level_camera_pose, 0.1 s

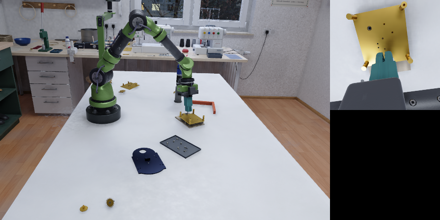R 139 511 1176, 11 98 -19, -87 0 -49, 2. Camera 571, 2 41 91, 100 -4 0
R535628544511598481413500451002

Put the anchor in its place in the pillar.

R535629544511598483413501451004
